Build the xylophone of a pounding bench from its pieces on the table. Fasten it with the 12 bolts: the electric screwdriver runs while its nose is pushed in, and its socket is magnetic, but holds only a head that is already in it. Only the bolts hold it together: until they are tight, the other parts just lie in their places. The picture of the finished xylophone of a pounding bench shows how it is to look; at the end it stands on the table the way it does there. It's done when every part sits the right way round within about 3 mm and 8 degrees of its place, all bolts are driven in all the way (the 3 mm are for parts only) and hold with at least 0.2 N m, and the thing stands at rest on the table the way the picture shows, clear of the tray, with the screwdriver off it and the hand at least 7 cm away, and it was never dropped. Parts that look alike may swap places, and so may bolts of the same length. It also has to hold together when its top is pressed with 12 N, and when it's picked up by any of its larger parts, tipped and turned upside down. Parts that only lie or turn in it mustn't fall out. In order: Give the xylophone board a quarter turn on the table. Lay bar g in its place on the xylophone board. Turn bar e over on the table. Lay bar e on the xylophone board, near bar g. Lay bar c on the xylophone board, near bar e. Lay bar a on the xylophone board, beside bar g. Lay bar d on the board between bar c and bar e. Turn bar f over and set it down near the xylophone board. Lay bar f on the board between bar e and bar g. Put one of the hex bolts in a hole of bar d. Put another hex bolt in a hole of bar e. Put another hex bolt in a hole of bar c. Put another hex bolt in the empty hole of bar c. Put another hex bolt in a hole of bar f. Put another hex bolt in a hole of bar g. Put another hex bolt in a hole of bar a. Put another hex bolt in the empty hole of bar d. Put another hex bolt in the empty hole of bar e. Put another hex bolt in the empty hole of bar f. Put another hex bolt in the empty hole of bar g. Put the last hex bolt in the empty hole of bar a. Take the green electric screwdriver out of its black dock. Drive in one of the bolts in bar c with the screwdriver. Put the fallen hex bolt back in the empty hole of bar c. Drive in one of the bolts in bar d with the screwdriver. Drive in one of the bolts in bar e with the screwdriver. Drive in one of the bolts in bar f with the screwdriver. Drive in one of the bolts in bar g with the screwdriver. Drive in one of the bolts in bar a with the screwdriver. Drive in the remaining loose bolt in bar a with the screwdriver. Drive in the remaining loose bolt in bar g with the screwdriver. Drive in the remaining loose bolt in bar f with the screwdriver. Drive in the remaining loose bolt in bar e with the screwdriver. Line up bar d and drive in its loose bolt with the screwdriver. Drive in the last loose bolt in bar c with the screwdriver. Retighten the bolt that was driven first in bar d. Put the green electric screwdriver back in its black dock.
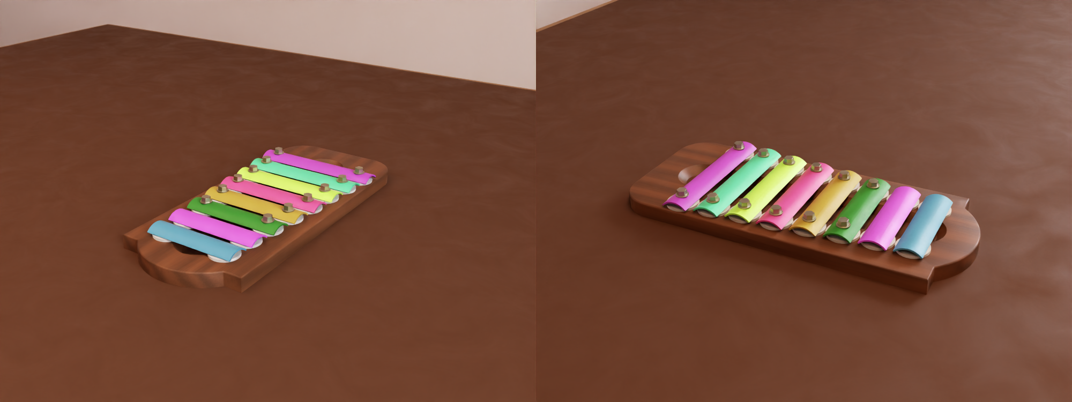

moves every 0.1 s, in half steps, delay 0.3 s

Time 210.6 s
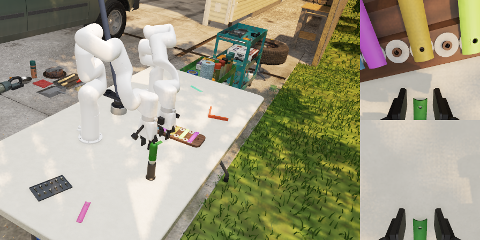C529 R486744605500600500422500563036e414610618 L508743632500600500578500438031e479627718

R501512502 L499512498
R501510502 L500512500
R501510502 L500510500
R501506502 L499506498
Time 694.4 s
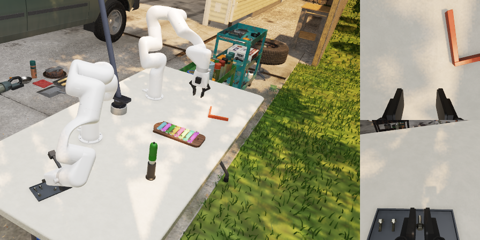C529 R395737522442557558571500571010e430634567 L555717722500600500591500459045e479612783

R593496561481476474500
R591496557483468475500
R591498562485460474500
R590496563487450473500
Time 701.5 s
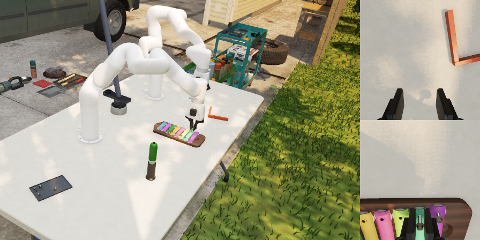C529 R548740657499600492591497459010e462632624 L555717722500600500591500459045e479612783

R500500500498500501500
R500502500
R501504502497500502500
R501504502494500502500
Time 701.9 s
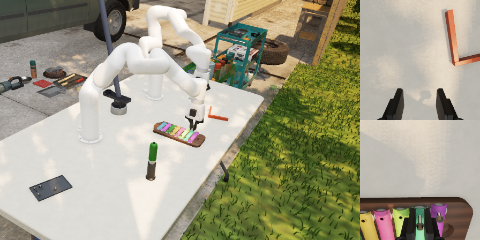C529 R548740657499600492591497459010e462631623 L555717722500600500591500459045e479612783

R499504503492500503500
R501502502491500504500
R501504502489500505500
R501506504491500504500
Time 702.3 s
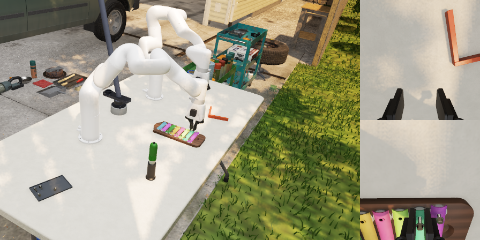C529 R548741657498599489591498459010e463632624 L555717722500600500591500459045e479612783

R501504502494500502500
R500504500
hold
hold
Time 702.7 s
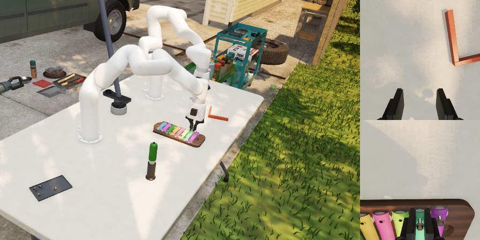C529 R548742658495598483591497459010e465635627 L555717722500600500591500459045e479612783

hold
hold
hold
R500500500500500500514
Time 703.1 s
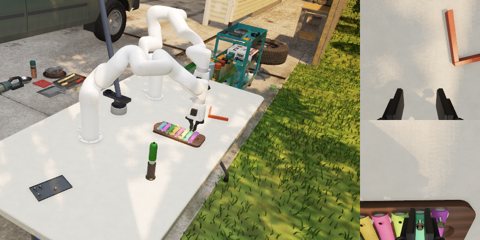C529 R548742658495598481591497459010e465635628 L555717722500600500591500459045e479612783

R500500500500500500504
hold
R500492500
R500482500
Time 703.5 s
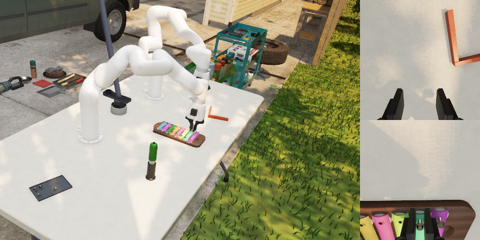C529 R548742658495598482591497459011e465635628 L555717722500600500591500459045e479612783

R503476501
R500478500
R500484500
hold
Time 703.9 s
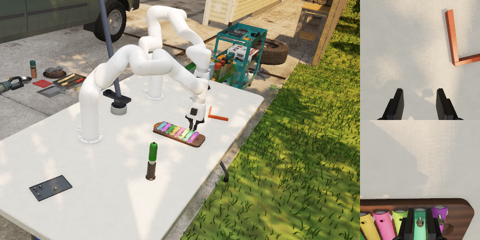C529 R548741658495598482591497459015e465635628 L555717722500600500591500459045e479612783

hold
hold
hold
hold
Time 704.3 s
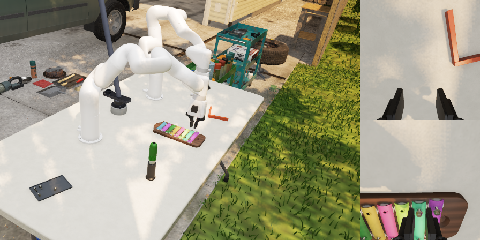C529 R548737658495598482591497459015e464634627 L555717722500600500591500459045e479612783

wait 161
R489500491503500501500
R473500474506498498500
R460500457509496496500
R450500449511496495500
R439498440514494496500
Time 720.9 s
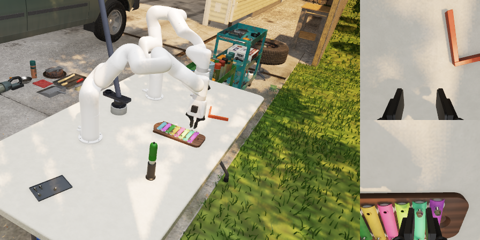C529 R547737658495598482591498459015e463633627 L555717722500600500591500459045e479612783

R430498431517494493500
R424500425519492492500
R421502425518492495500
R423500424518492495500
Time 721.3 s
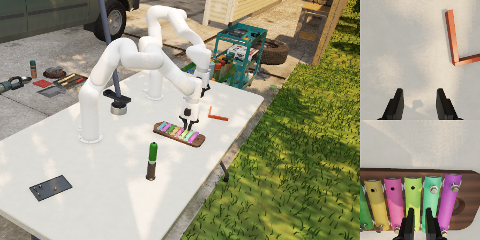C529 R537737647498599489592498462015e453624620 L555717722500600500591500459045e479612783

R423500424518492495500
R423502424518494495500
R424500425518494495500
R423500424518492495500
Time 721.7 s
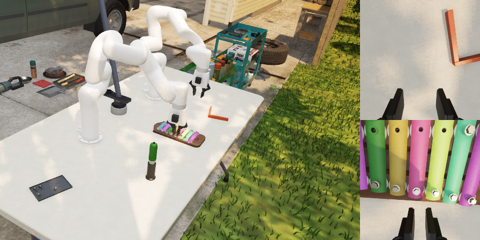C529 R521737632503600502594497467015e436615616 L555717722500600500591500459045e479612783

R424500425518492495500
R420500423519492497500
R423500427519492497500
R423500424518492498500
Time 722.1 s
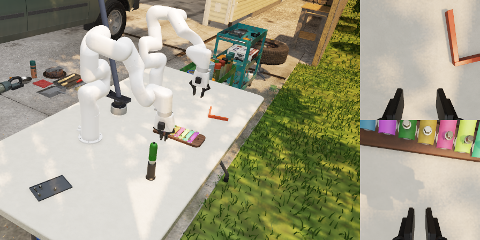C529 R505737616507599515596497472015e422611618 L555717722500600500591500459045e479612783

R422500422518492498500
R423498424518492498500
R423500427518492498500
R423500424518492498500
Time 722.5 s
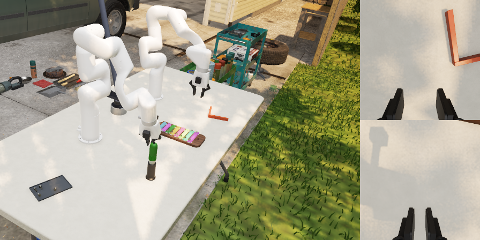C529 R489737600509595529597498477015e414610619 L555717722500600500591500459045e479612783

R425500423518492498500
R424500421519492499500
R423500419519492499500
R422498422519490499500
